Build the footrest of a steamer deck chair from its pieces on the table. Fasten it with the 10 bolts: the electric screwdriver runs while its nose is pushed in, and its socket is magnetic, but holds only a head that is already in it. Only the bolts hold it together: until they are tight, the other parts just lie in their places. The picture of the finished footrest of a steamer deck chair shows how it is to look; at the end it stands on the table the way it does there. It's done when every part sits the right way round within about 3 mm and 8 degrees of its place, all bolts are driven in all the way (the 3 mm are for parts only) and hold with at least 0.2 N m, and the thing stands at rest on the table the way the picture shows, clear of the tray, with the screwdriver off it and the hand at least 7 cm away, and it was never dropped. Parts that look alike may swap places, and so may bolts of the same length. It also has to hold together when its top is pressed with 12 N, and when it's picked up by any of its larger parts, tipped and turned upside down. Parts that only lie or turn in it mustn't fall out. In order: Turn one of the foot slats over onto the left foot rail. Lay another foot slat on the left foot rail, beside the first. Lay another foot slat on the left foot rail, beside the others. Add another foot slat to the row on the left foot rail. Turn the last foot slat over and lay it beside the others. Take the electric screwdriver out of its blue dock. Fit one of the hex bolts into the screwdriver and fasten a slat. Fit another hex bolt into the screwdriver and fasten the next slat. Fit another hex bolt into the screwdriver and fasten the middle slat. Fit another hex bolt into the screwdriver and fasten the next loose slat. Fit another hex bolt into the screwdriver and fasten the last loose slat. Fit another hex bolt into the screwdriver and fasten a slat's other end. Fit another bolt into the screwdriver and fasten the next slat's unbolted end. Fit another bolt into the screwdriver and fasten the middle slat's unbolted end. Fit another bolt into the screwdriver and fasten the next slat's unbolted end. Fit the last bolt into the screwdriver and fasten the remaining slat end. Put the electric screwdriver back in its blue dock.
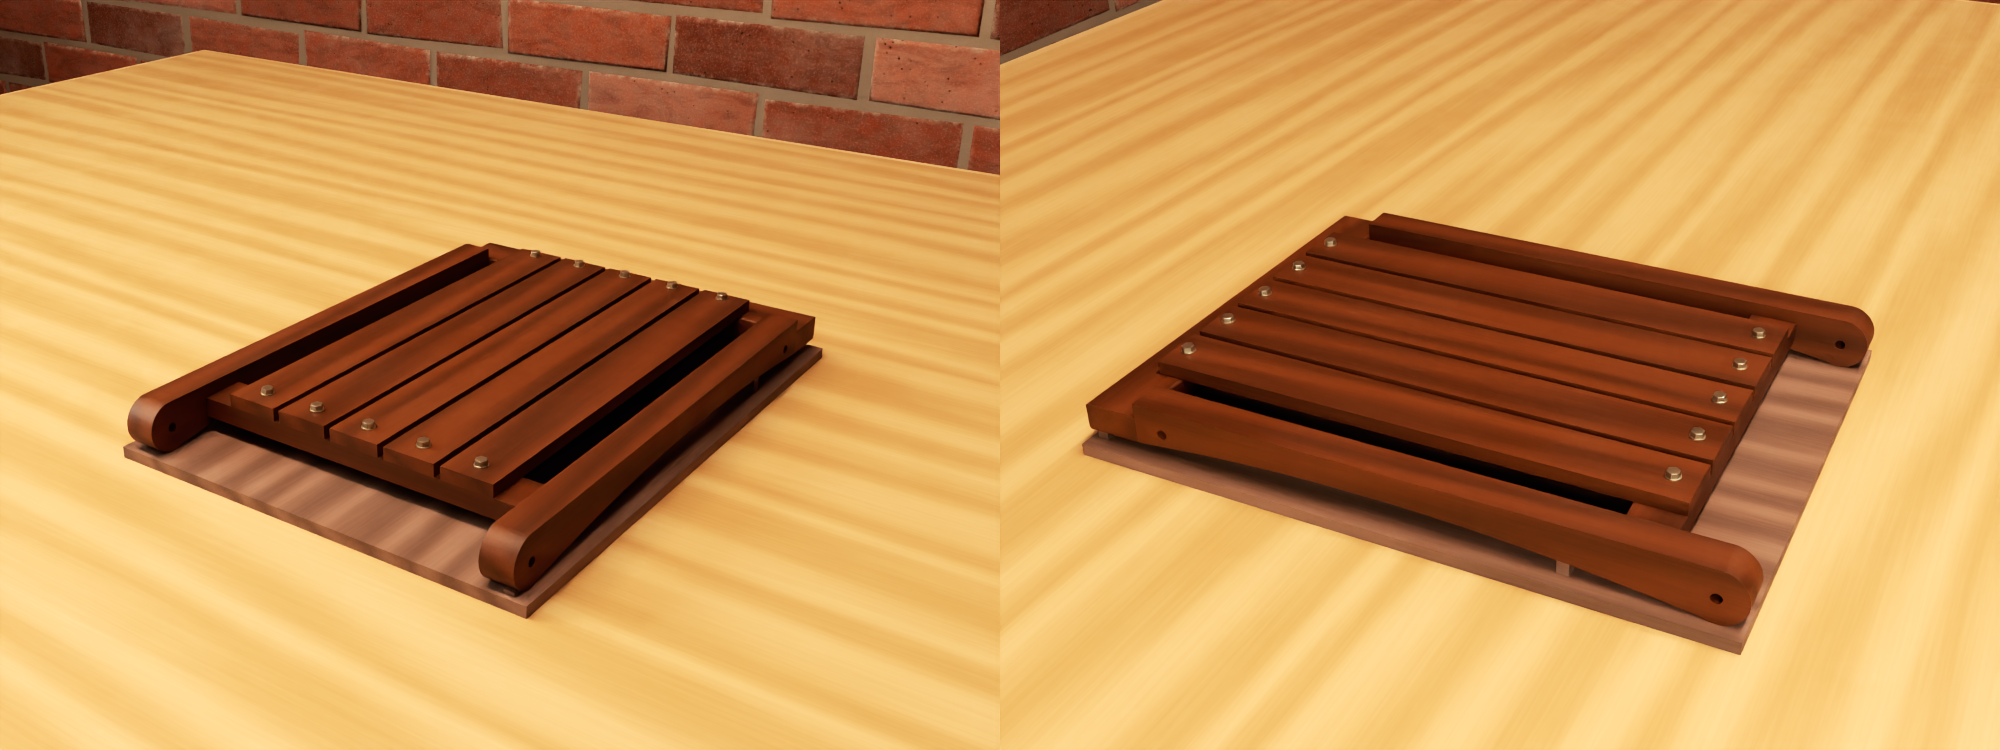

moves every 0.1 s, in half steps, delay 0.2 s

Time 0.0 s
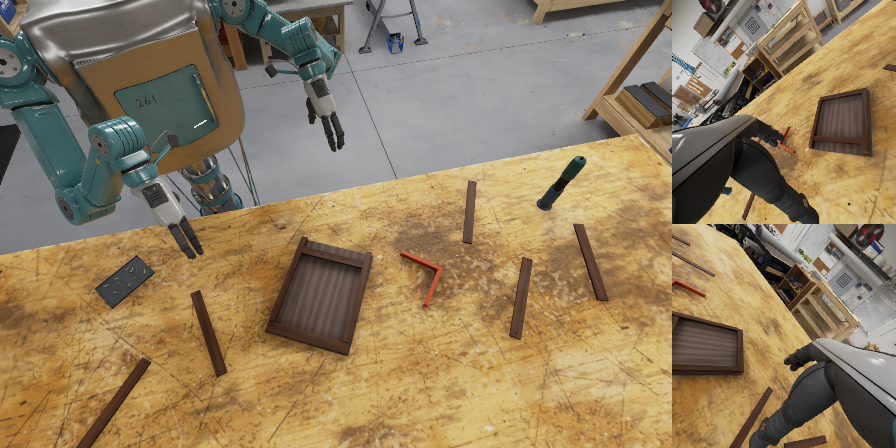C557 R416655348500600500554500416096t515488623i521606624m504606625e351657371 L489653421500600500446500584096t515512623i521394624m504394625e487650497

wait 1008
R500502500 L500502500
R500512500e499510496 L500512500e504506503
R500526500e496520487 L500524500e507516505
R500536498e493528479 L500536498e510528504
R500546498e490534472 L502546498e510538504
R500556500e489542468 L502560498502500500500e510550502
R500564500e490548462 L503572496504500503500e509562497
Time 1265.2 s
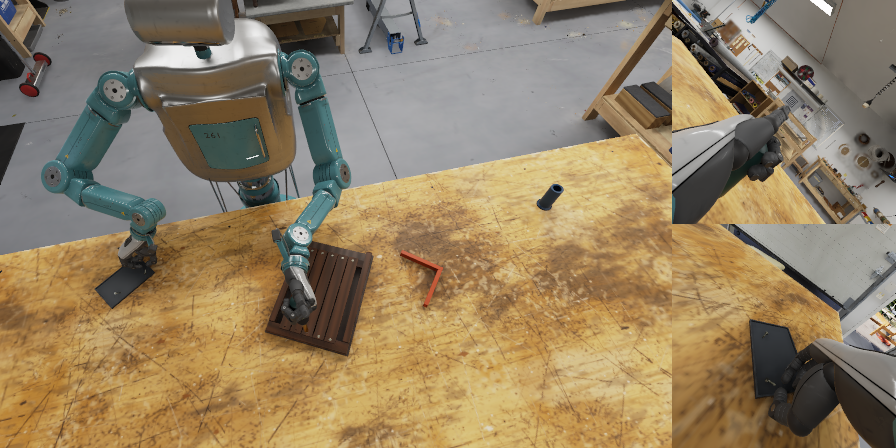C557 R348737368508599487402506481003t518534607i519560608m507544574e305682412 L467674302446494416416504554000t565405580i522467567m505471563e492696421

hold
R500500500
hold
hold
hold
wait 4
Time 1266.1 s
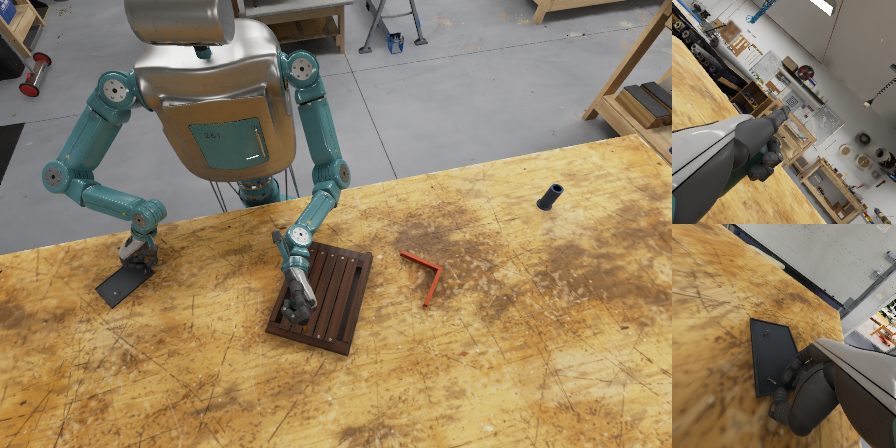C557 R348737368508599487402506481003t518534607i519560608m507544574e305682412 L467674302446494416416504554000t565405580i522467567m505471563e492696421

hold
hold
hold
hold
hold
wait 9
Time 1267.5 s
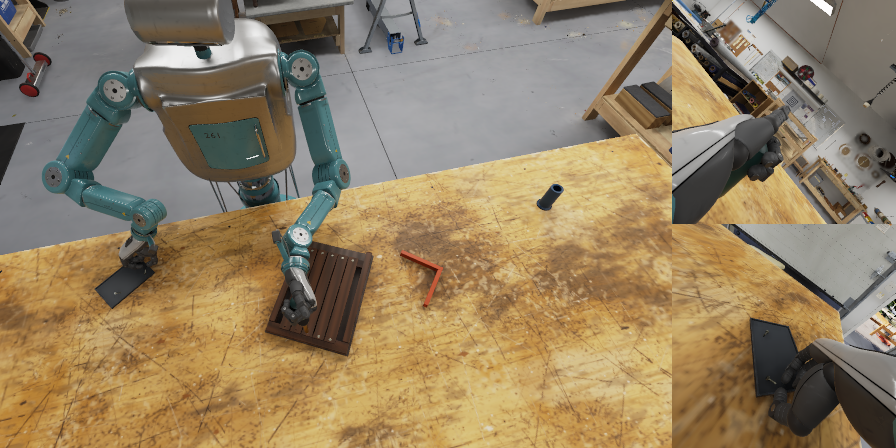C557 R348737368508599487402506481003t518534607i519560608m507544574e305682412 L467674302446494416416504554000t565405580i522467567m505471563e492696421

hold
hold
hold
hold
hold
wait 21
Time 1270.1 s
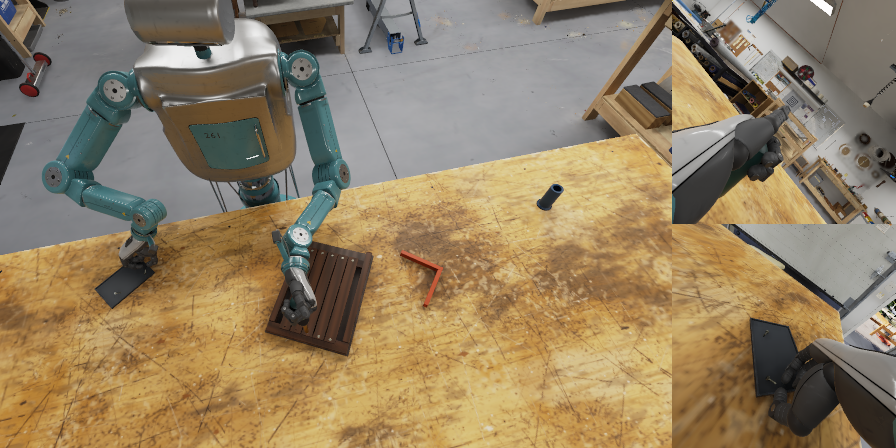C557 R348737368508599487402506481003t518534607i519560608m507544574e305682412 L467674302446494416416504554000t565405580i522467567m505471563e492696421

hold
hold
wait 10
L500502502
L500504502
L498504502e502500500
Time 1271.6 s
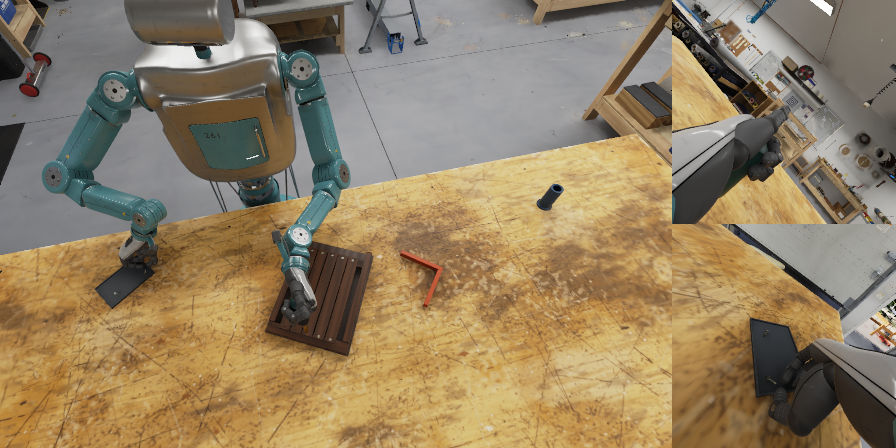C557 R348737368508599487402506481003t518534607i519560608m507544574e305682412 L467674302446494416416504554000t565405580i522467567m505471563e492696422

L498504502
L500506500
L500504500
L500504500502500500500
L500506500
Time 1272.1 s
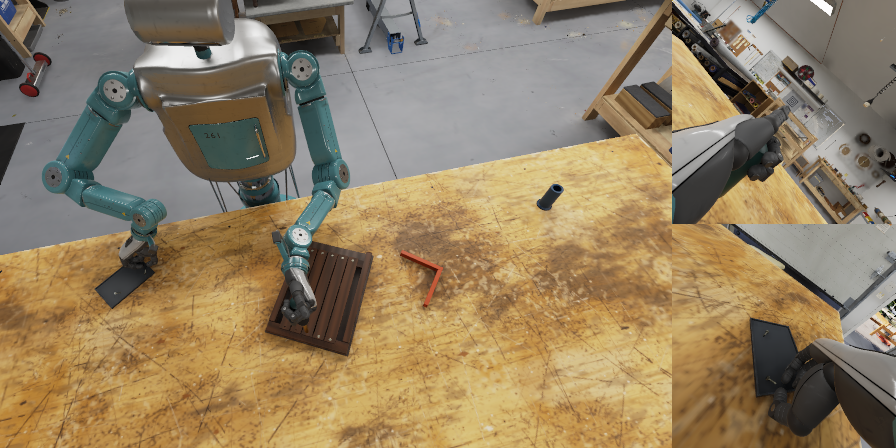C557 R348737368508599487402506481003t518534607i519560608m507544574e305682412 L467675302446494416416504554000t565405580i522467567m505471563e492697422

L500506500
L498506500
hold
hold
hold
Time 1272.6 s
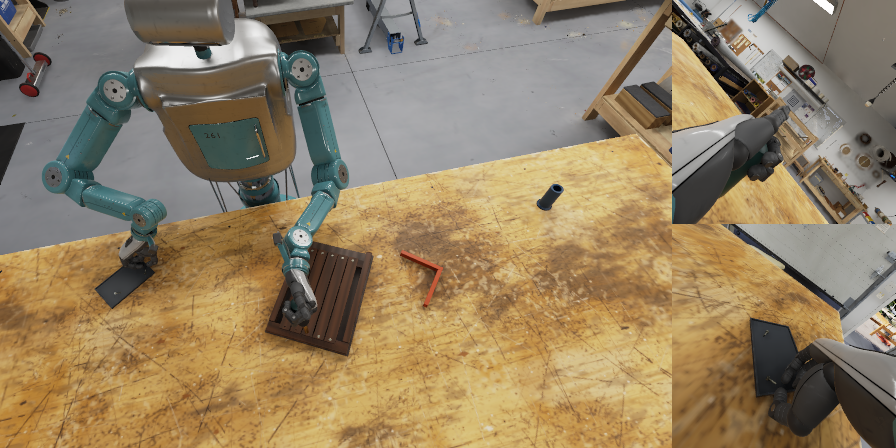C557 R348737368508599487402506481003t518534607i519560608m507544574e305682412 L467677302446494416416504554000t565405580i522467567m505471563e491697422

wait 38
L500500502
L500504502
L500510500
L500514500
L500516500
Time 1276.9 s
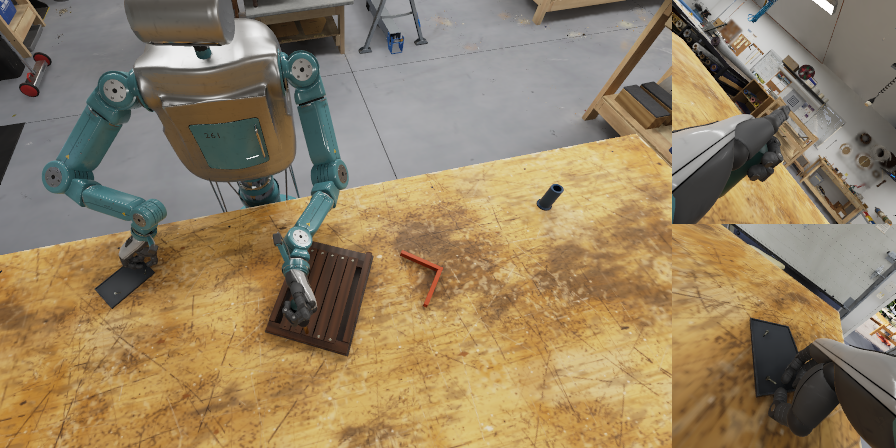C557 R348737368508599487402506481003t518534607i519560608m507544574e305682412 L467678302446494416416504554000t565405580i522467567m505471563e491698423

L502516500
L502514498
hold
hold
hold
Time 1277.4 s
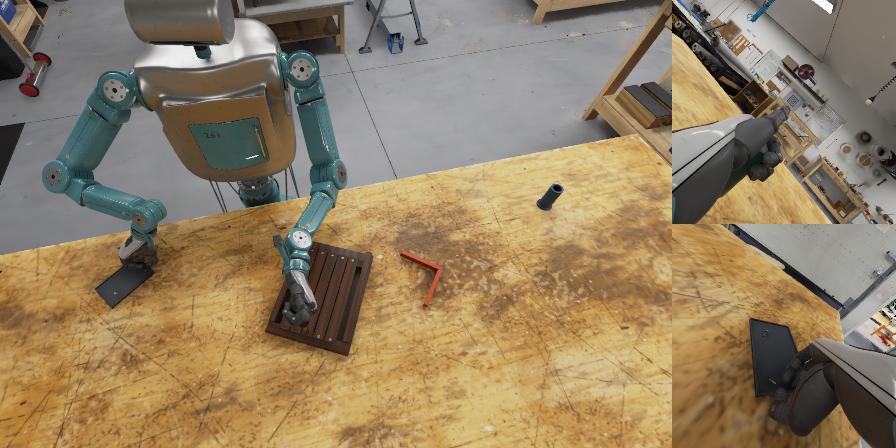C557 R348737368508599487402506481003t518534607i519560608m507544574e305682412 L467679302446495416416504554000t565405580i522467567m505471563e490698423

hold
Le445522511
R500500498500502500500 L502510500
R499502494500506500500 L502514502
R500502490500510502500
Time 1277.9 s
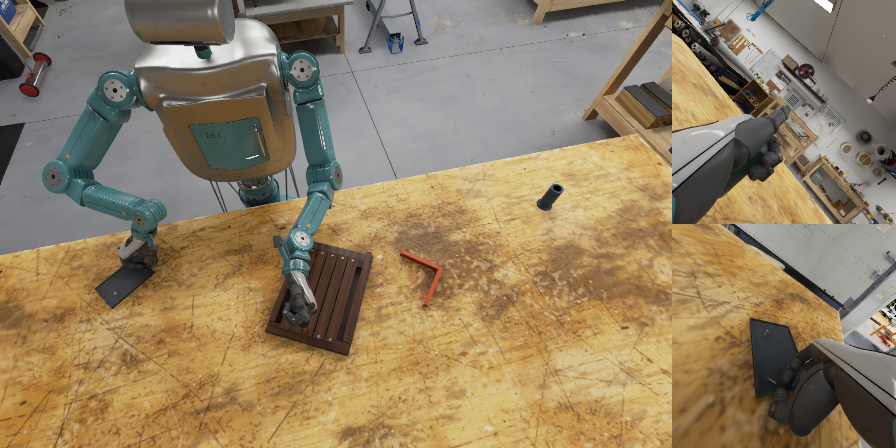C557 R348737368508599487402506481003t518534607i519560608m507544574e305682412 L466679302446496416416504554000t565405580i522467567m505471563e485700424

R500500488500510502500 L502514500
R498502488500510500500e508496487
R498502488500510500500
R500502490500510500500e506494487 L504514501
R501506494
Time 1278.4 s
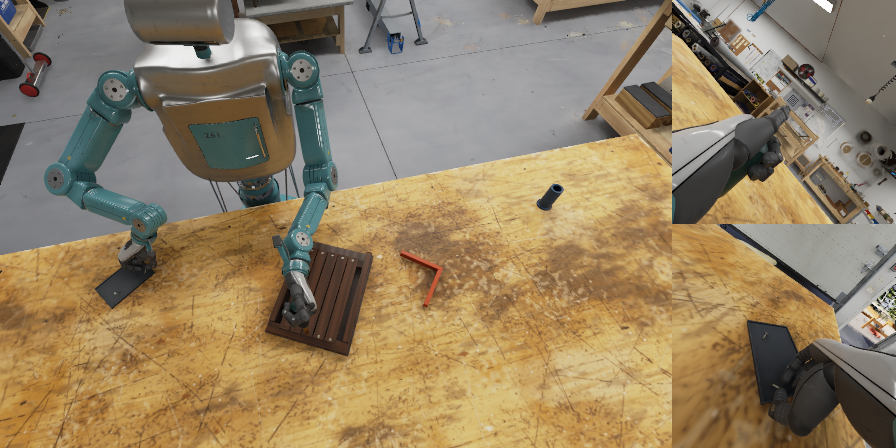C557 R347737365506599486401505490003t518534607i519560608m507544574e308682410 L466680302446496416416504554000t565405580i522467567m505471563e484700424

R501508496 L502514500
R500508498 L502514500
R500506500
R500504500
L502516500
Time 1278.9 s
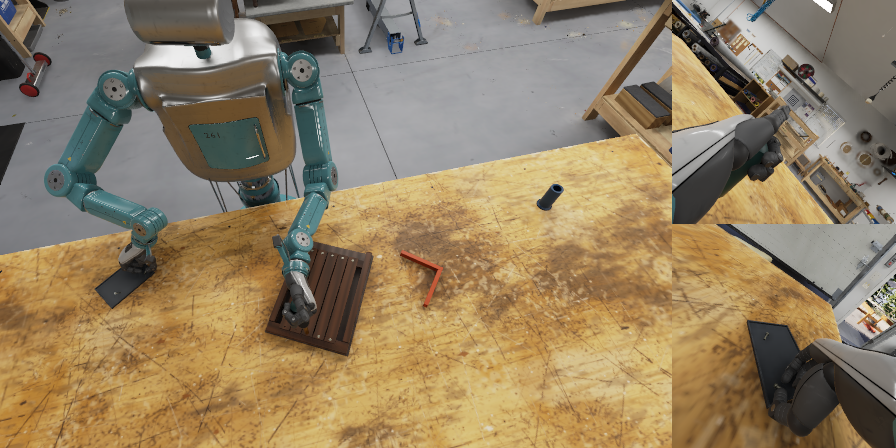C557 R347739365506599486400505493003t518534607i519560608m507544574e308682409 L467680302446496416416504554000t565405580i522467567m505471563e484700424

hold
hold
hold
L504514501
hold
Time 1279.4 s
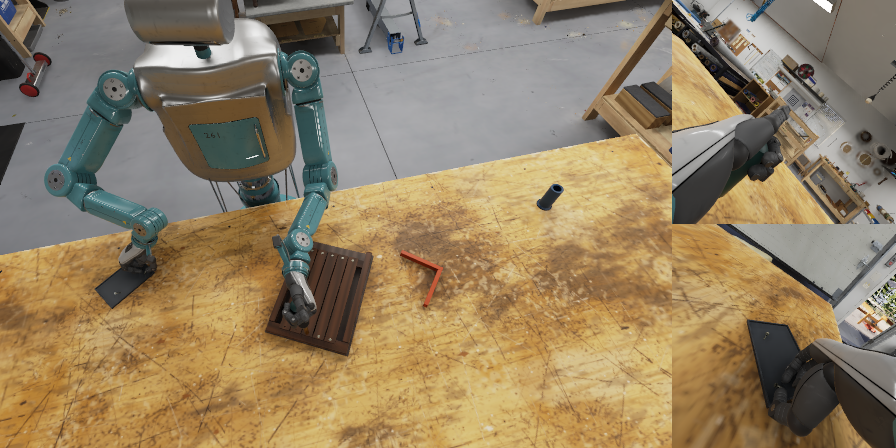C557 R347739365506599486400505493003t518534607i519560608m507544574e308682409 L466680302446496416416504554000t565405580i522467567m505471563e484700424

hold
Rt500501500i500498500
Rt500505500i500495500 L502514500
Ri500495500
Ri501494500 L502516500
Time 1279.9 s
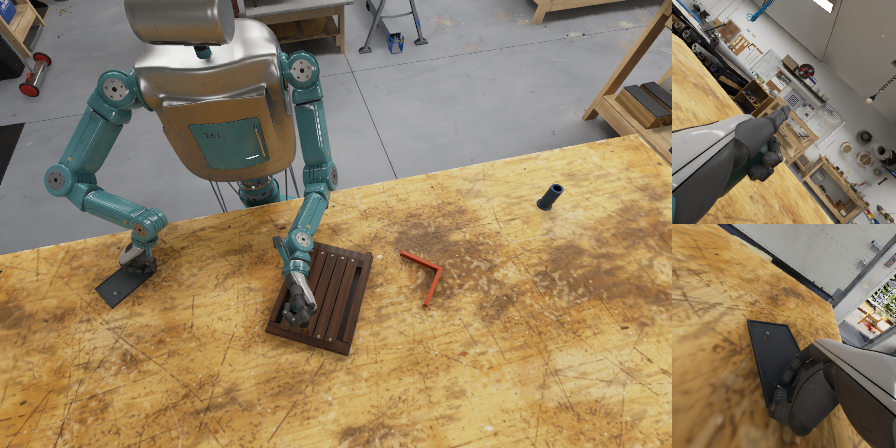C557 R347739365506599486400505493000t518536606i519558608m507544574e308682409 L466680302446496416416504554000t565405580i522467567m505471563e484700424

R500502498i501495499
hold
R500504500
Rt500501499i500498499m499500499 L504514501
Rt500502498i500497498m500500497
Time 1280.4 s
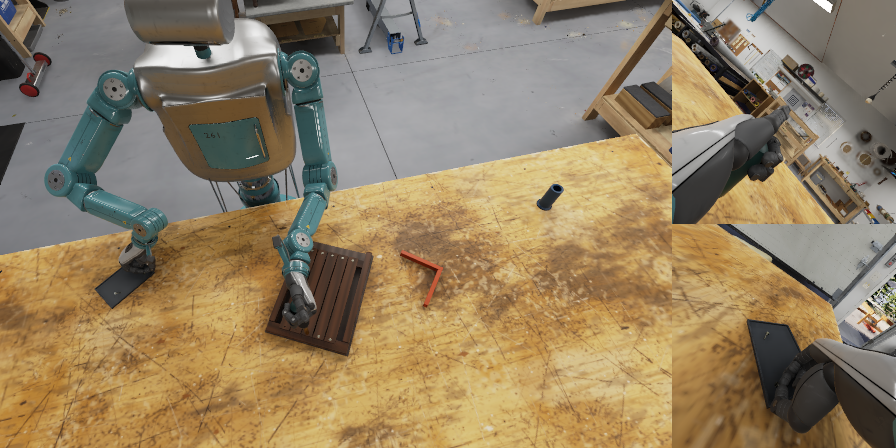C557 R347739365506599486400505493000t518539607i519552608m507544574e308682409 L466680302446496416416505554000t565405580i522467567m505471563e484700424

R502502498
Rt500502499m500500497 L504516501
Rm500500497
Rm500500497
Rm500500497
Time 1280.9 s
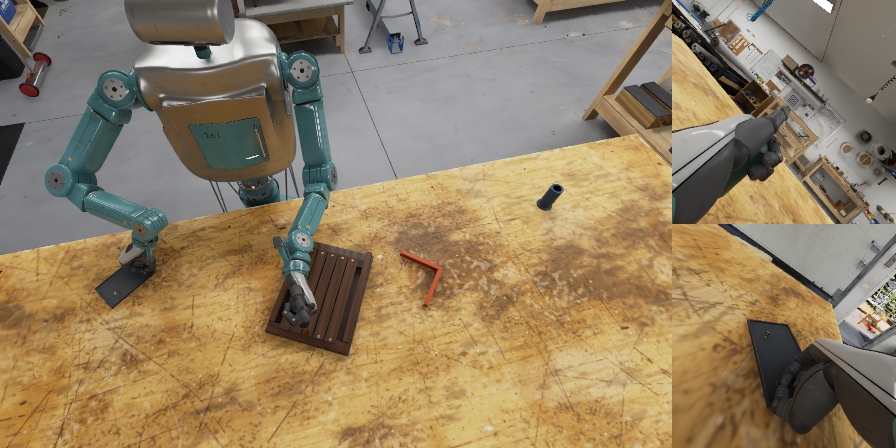C557 R347739365506599486400505493000t518539606i519552608m507544570e308683409 L467680302446496416416505554000t565405580i522467567m505471563e484700424

R500500500e504516513
R500492500i500498499e501506506 Le491504505
R500484500e495484491
R501480496t500501500e491472482
R498482498m500500501e493474483
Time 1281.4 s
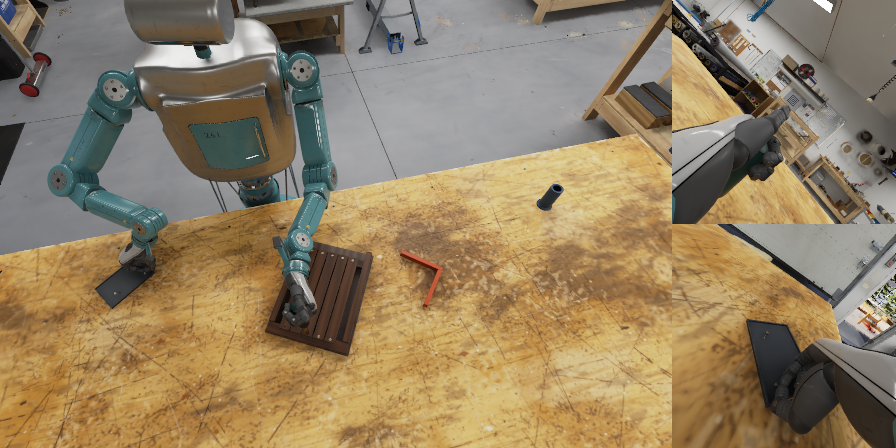C557 R347738365506599486400505493000t518539606i519552608m507544567e308682409 L467681302446496416416504554000t565405580i522468567m505471564e484700424

R500488498
hold
Rm500500501
L502514500
Rm500500501
L502512500
L504506501
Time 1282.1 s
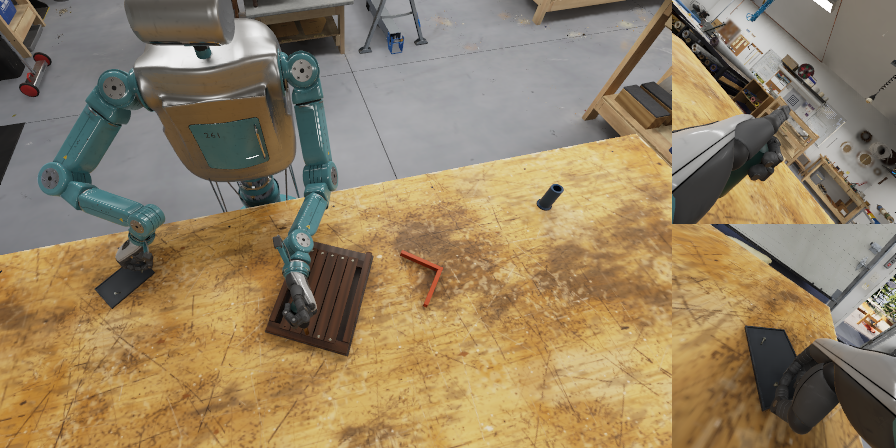C557 R347735365506599486400505493000t518538606i519551608m507544569e307679407 L466681302446496416416505554000t565405580i522468567m505471564e484700424

L493502503496500497500
L470506509492500485500e472512512
L449514516490500472500
L440520519491500468500e450518520
L440524519489500466500e461514518
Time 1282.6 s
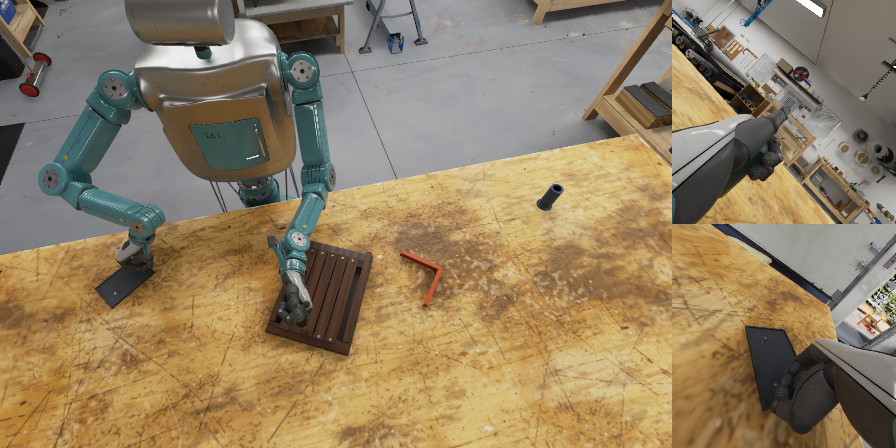C557 R347735365506599486400505493000t518538606i519551608m507544569e307679407 L461681304445499416417516554000t565405580i522468567m505471564e480702425

L442528517489500466500e475510514
L451524514490500472500e484508510
L470508509494500485500
R500500500 L487496506
Rm500500501 L497492504
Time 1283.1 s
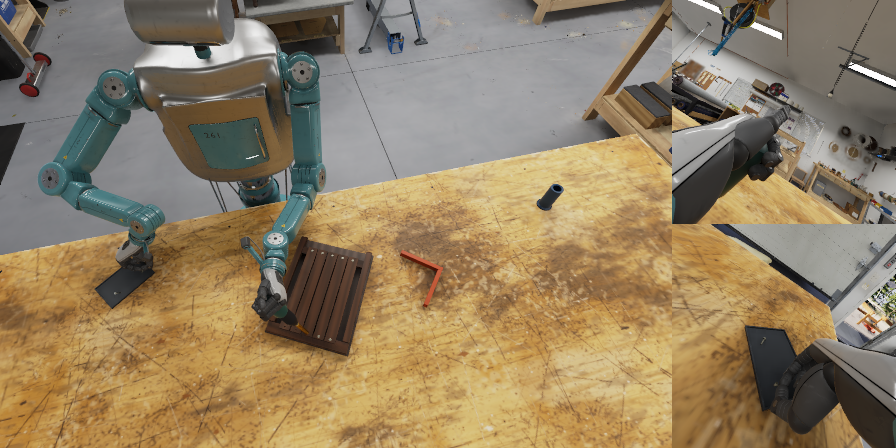C557 R347735365506599486400505493000t518538606i519551608m507544569e307679407 L448685307447507416424541551000t565405580i522468567m505471564e474704428

Le507496497
hold
hold
hold
hold
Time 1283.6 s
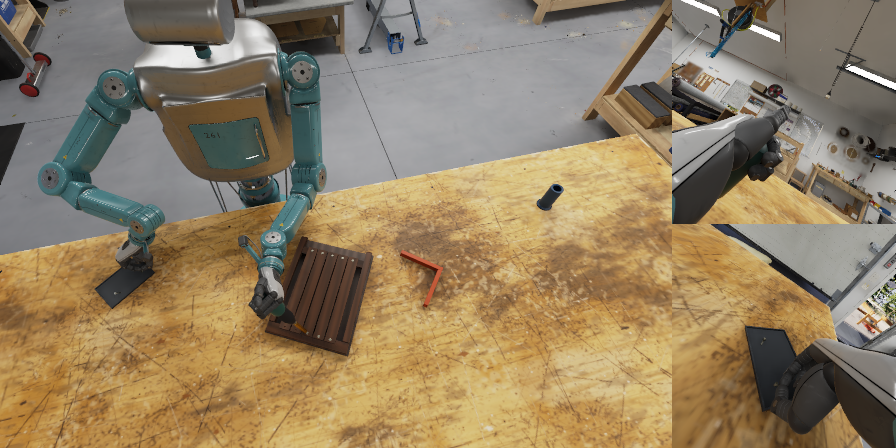C557 R347735365506599486400505493000t518538606i519551608m507544570e307679407 L447684308446506416424541551000t565405580i522468566m505471564e475704428

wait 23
Ri500499500
hold
hold
Ri500498499
Rt499502499
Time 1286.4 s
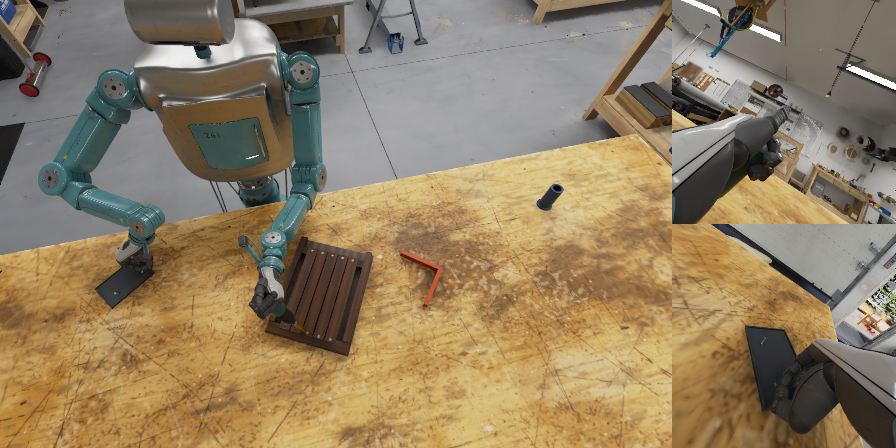C557 R347735365506599486400505493000t518539606i519551608m507544570e307679407 L447684308446506416424541551000t565405580i522468566m505471564e475704428

hold
hold
hold
hold
hold
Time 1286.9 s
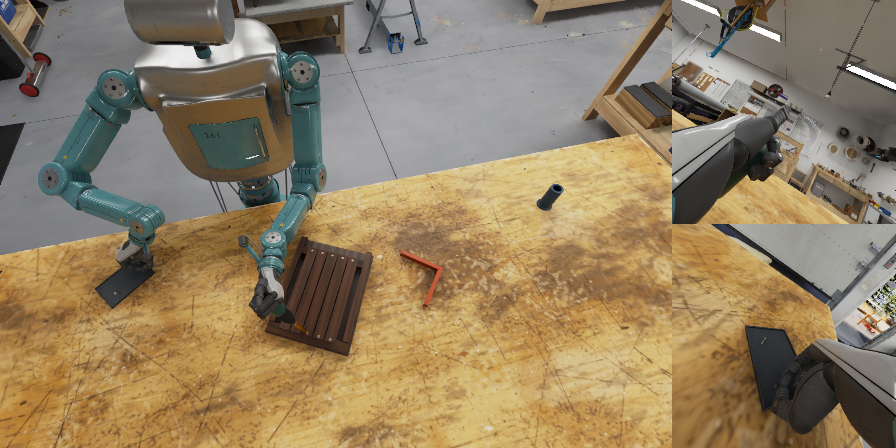C557 R347735365506599486400505493000t517539606i519551608m507544570e307679407 L447684308446506416424541551000t565405580i522468566m505471564e475704428

hold
hold
hold
Rt501501499
hold
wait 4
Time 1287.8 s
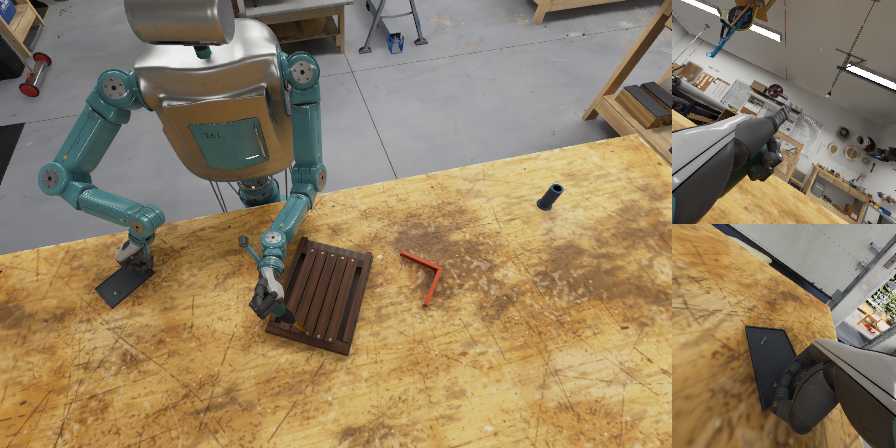C557 R347735365506599486400505493000t518538606i519551608m507544570e307679407 L447684308446506416424541551000t565405580i522468566m505471564e475704428

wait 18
R500498500 L498496500
R500494500 L496490499
R502488500498498498500e495490495 L491482503
R508484499495496495500 L487474504502502498500
R517480497493492493500 L483468505504506499500
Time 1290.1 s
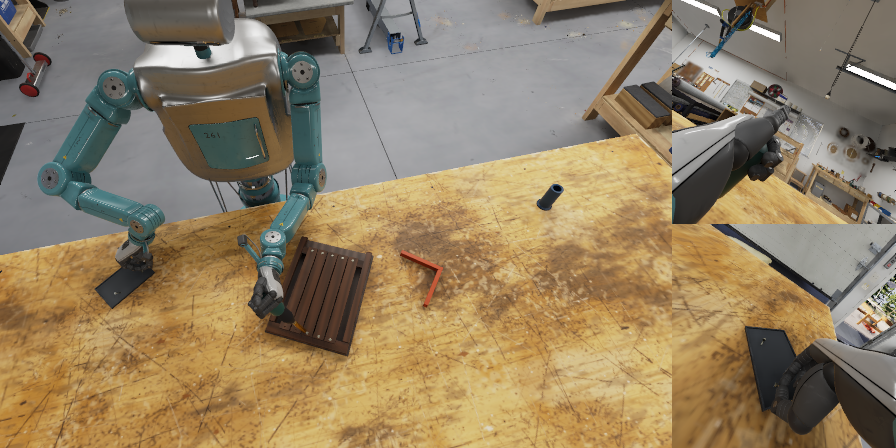C557 R347734365507599485400506492000t518538606i519551608m507544570e307678407 L447682308446505416424540551000t565405580i522468566m505471564e475704428

R523478496492490489500 L481468507508508499500
R529478495488486484500 L478474509510510502500
R537480494483482481500 L478480509512512502500
R543482495481480479500 L478480509512512502500
R544484493483480479500 L478482509510512502500
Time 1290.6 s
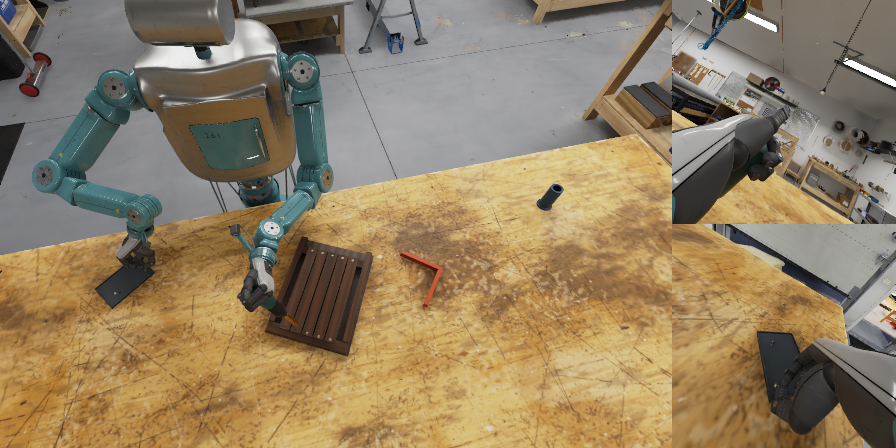C557 R355728363520595477403516480000t518538606i519551608m507544570e304676408 L441675310440510421428536559000t565405580i522468566m505471564e481701425

R540486490483482479500 L476482508510514502500
R540486490482482477500 L476480508512514502500
R542484491482480477500 L476478510512514502500
R540484490482480477500e484488514 L476480510510514502500
R538486488482480477500 L476480510510514504500
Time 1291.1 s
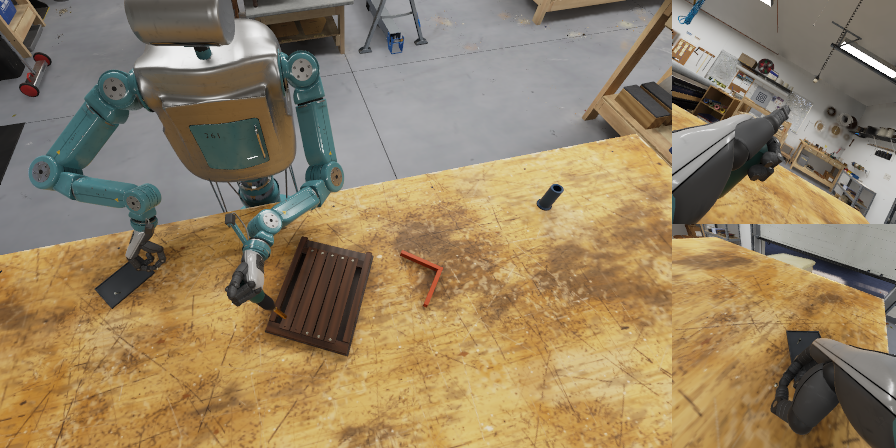C557 R367724360543584468413529460000t518538606i519551608m507544570e301676411 L435671313431515429434527570000t565405580i522468566m505471564e489697421

R536486488481480479500 L476480510510512504500
R536488488481480479500 L476478510510512504500e519478483
R537486486482480477500 L474478510510514504500
R537486484482480477500 L476476510507514505500
R535486483482480477500 L474476512507514505500e515478484
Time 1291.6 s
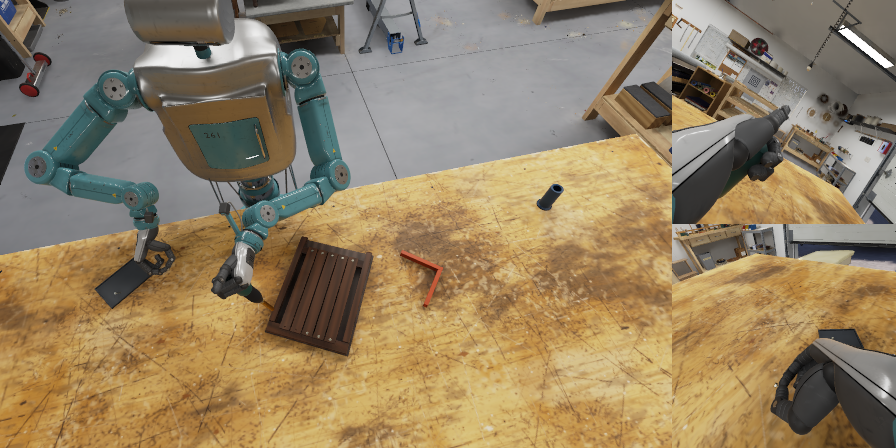C557 R378720356565568465429536440000t518538606i519551608m507544570e298674414 L428666316422516439442518579000t565405580i522468566m505471564e493691417

R535486483482480477500 L474478512507514505500
R535486483482482477500 L474476512507514505500
R535484483482482477500 L472474512505514505500e509476485
R535484482483480479500 L474474512505514505500
R536486480483480479500e508524511 L474476510505514505500
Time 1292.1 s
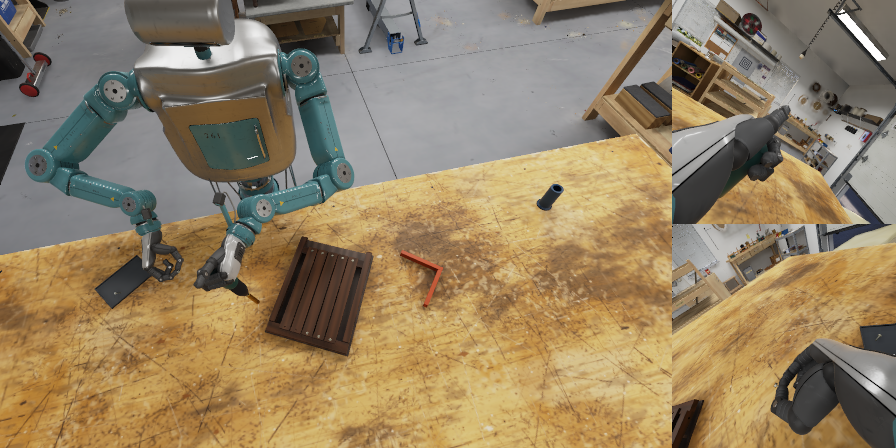C557 R388715352583546468449537423000t518538606i519551608m507544570e297676417 L420659319414514451452511587000t565405580i522468566m505471564e494686413

R534488477482480477500 L474478510503516505500
R532488479482480477500e517540517 L474474512503516507500
R532486479482482477500 L474474512503514507500
R532486477482482477500 L472474512503514507500
R532486477481482479500 L470474511501514506500e500478488
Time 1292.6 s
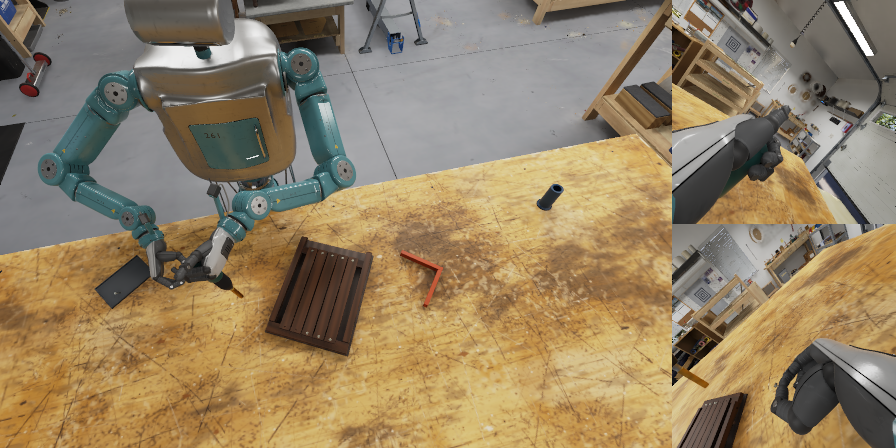C557 R398710346595524479472531409000t518538606i519551608m507544570e301683420 L413653323408509463463505593000t565405580i522468566m505471564e495681410

R533486475481482479500 L472472512501514506500
R533486475482482477500t500501500 L471474514501514506500
R531486473482480477500 L471474514499516506500
R531486475484480477500 L472474512499516506500
R531484473483482479500 L474472512499514506500
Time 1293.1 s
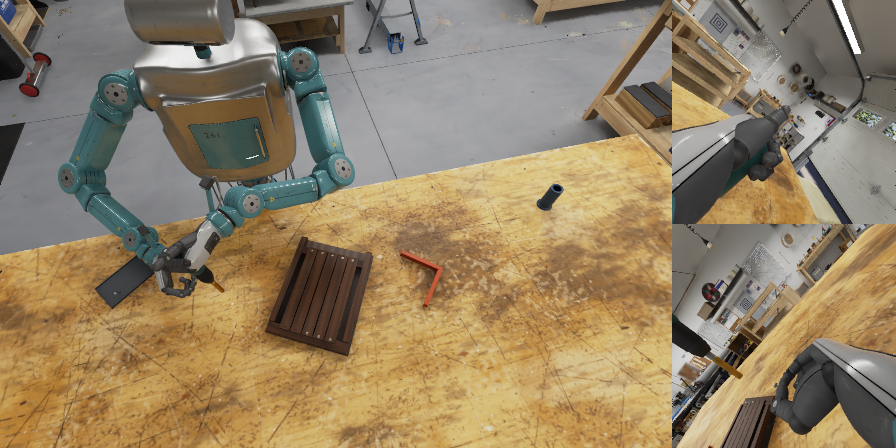C557 R407706340600502494494519402000t518538606i519551608m507544570e310691417 L405646326403502476476502597000t565405580i522468566m505471564e494677406

R531484473481482479500 L473474514497514506500
R529482474483484479500 L476478512497512506500e500478490
R524482480487486482500 L480486509497510504500
R519480483488490486500 L487494506500508502500
R514480488491492490500 L493500505
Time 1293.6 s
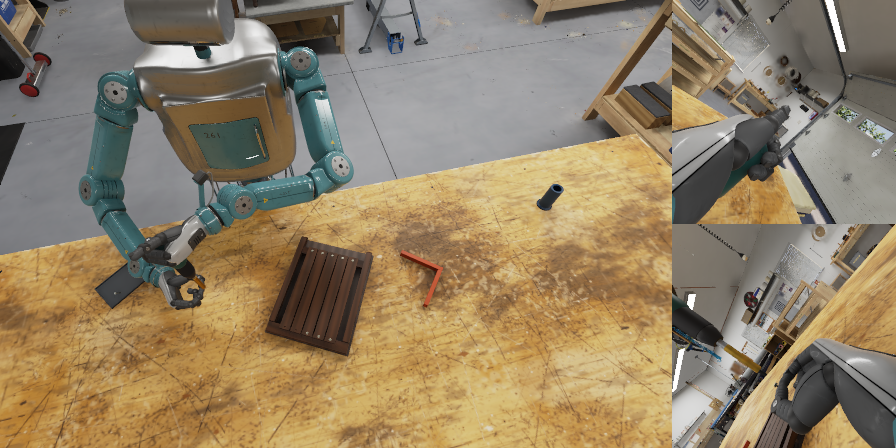C557 R414701334598483511512503401000t518539606i519551608m507544570e324695410 L398640330401496487487503599000t565405580i522468566m505471564e493672404

R510484491495494495500 L498502502
R505488497498498498500
R500494498
hold
R500498500
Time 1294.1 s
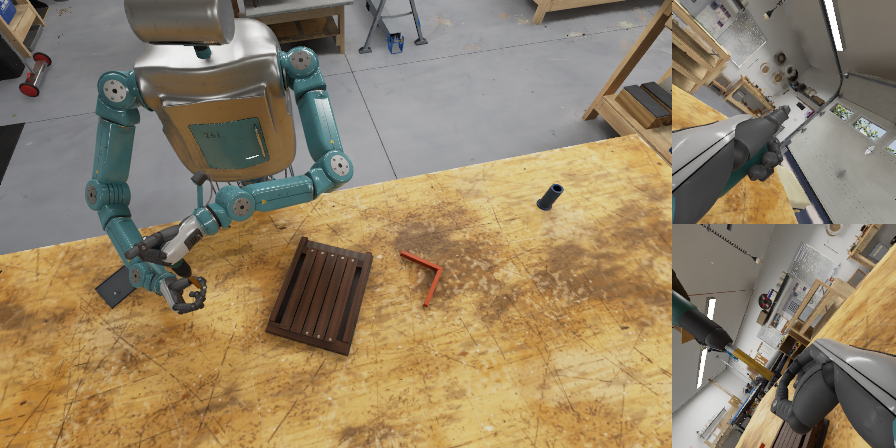C557 R416697332596479516516498401000t518539606i519551608m507544570e328695407 L397641330401495489489503599000t565405580i522468566m505471564e493671404

hold
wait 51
R498500500500502500500t500503499i501497498
R494498501500510500500t500505498i501495497m500500498
R492496501500516500500t500506497i501494496m500500497
R491494503500518500500
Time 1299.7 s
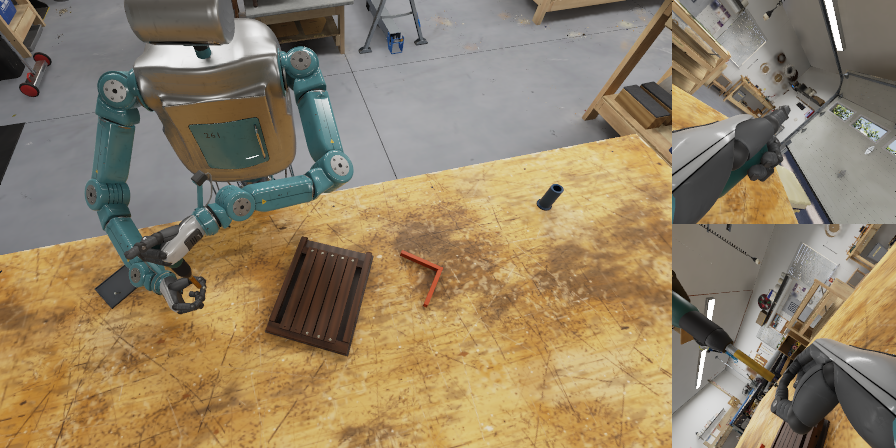C557 R416697332597479515514498401000t518539606i519551608m507544570e328696408 L397641330401495489489503599000t565405580i522468566m505471564e493671404

R492494501500514500500t501505498i501495497m500500497
Rt501503499i501496498m500501498
hold
Rm500500501
hold
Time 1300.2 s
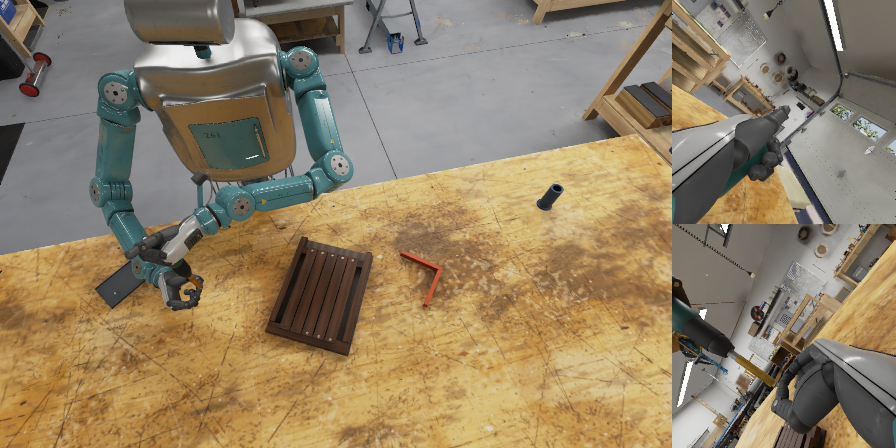C557 R414696332598479504503498400000t517539606i519551608m507544565e327698412 L397641330401495489489503599000t565405580i522468566m505471564e493671404

hold
hold
hold
hold
Rm500500501
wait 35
R500500500500498500500
R502500500500490500500
R500500498500484500500
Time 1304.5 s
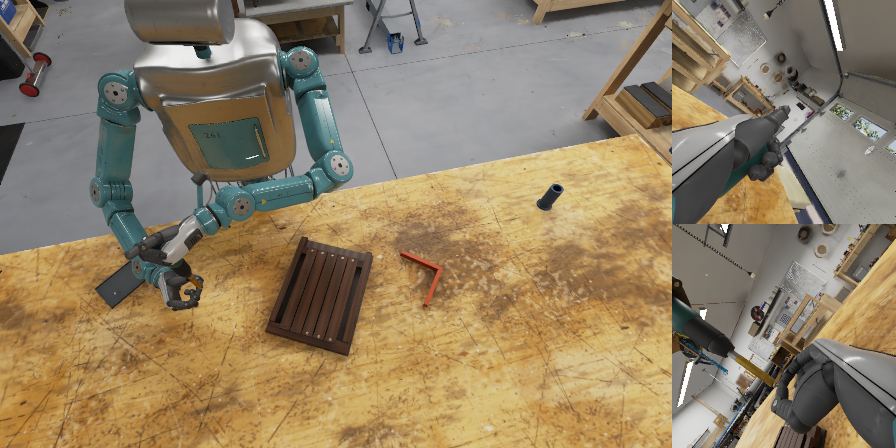C557 R414696332598479504504498400000t518539606i520551608m507544567e327698412 L397641330401495489489503599000t565405580i522468566m505471564e493671404

R498498498500488500500
hold
R500498500
R500498500
R500496500
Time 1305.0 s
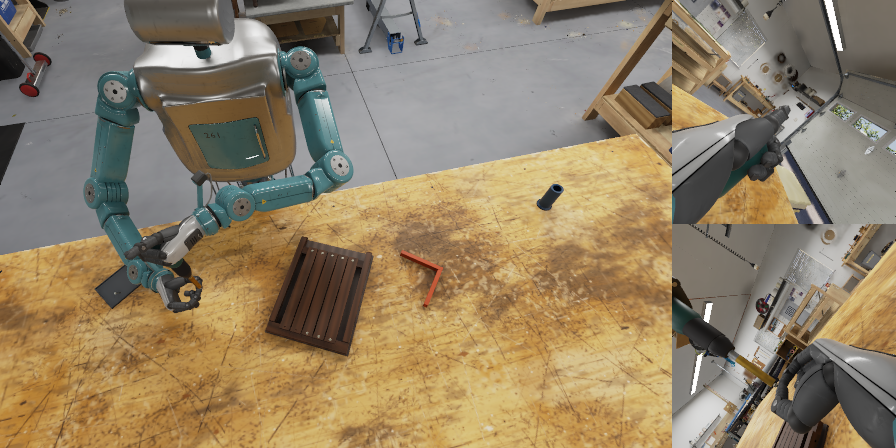C557 R414696332597479512512498401000t518539606i520551608m507544567e326695408 L397641330401495489489503599000t565405580i522468566m505471564e493671404

hold
R500496500
R500496500
hold
Rt501504498
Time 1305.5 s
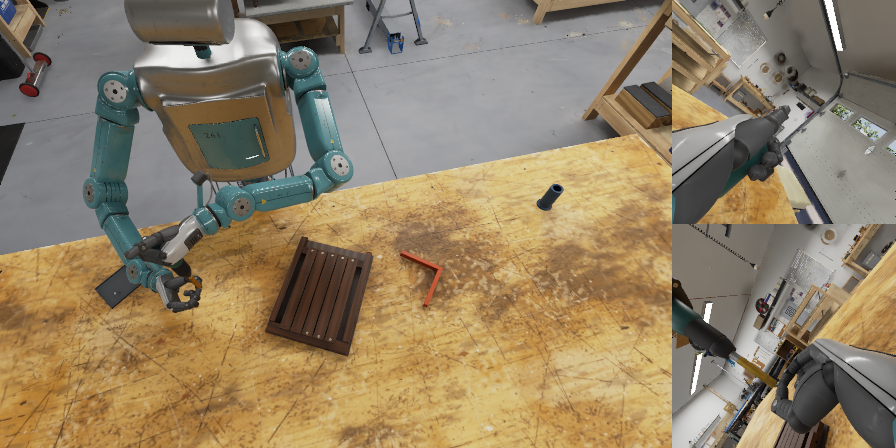C557 R414695332597479512512498401000t518539607i520551608m507544567e326695408 L397641330401495489489503599000t565405580i522468566m505471564e493671404

Ri500496497m500500499
Rt501505497i501495496m500500498
Rt501506497
Rt501505498m500501498
R500498500t501504498i501496497m500501498
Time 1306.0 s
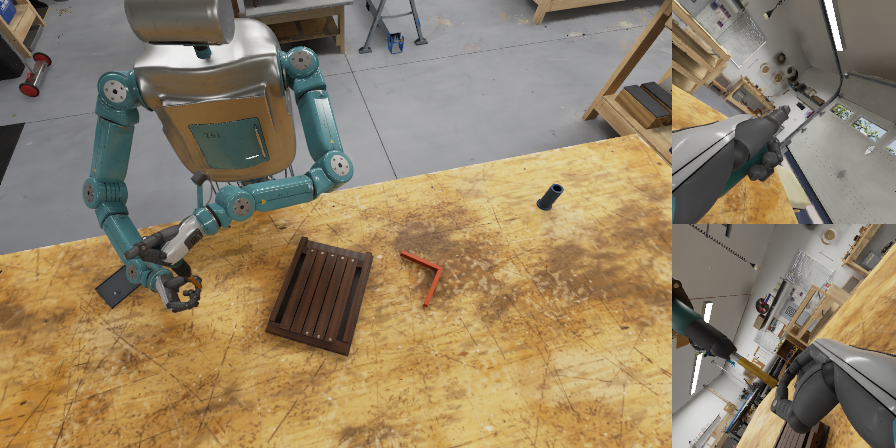C557 R414695332597479512512498401000t518539606i520551608m507544566e326695408 L397641330401495489489503599000t565405580i522468566m505471564e493671404

R500496502i500496498
Rt501503498i500497498
R500500500m500500501
R502508500 L500500500498500500500
R502510500m500499502
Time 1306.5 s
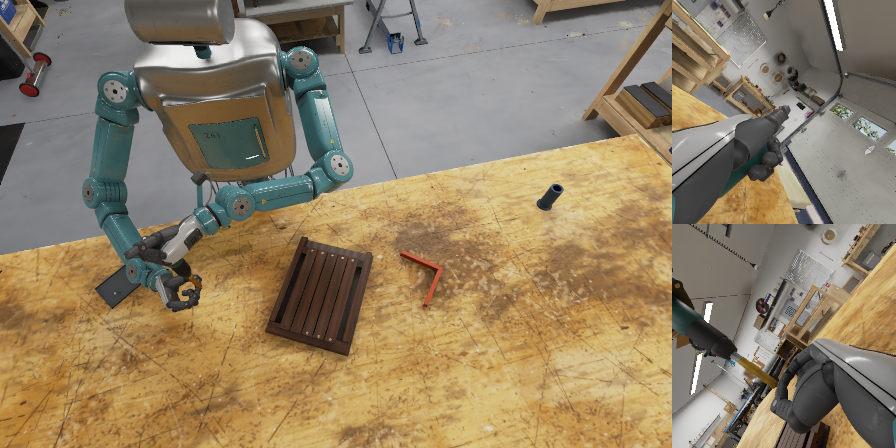C557 R414694332597479512512498401000t518539607i520551608m507545564e326695408 L397641330401495489489503599000t565405580i522468566m505471564e493671404

R500508500i500498499
L500496502
hold
Rm500500501
R500502502t499502499
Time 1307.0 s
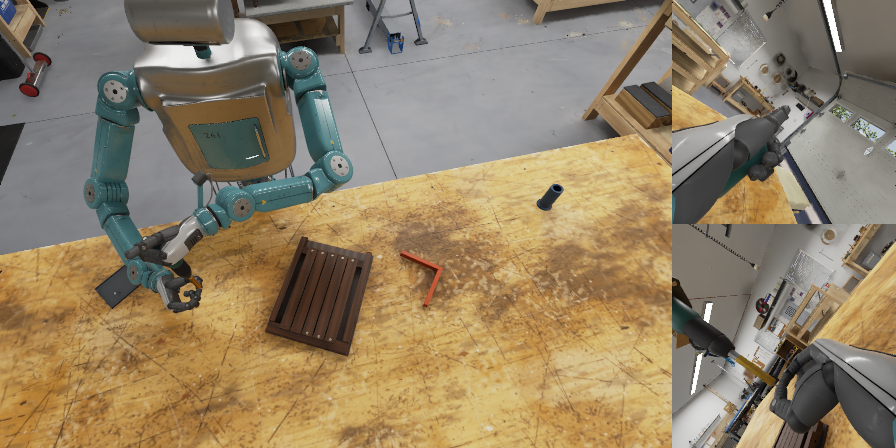C557 R415696332597479512512498401000t519538607i520551608m507544566e326695408 L397641330401494489489504599000t565405580i522468566m505471564e493672404

Rt500501499i500499499
Rt500499500i500501500m500500499
R500500500
Rt500498500i500502500
Rt500497500i500503500
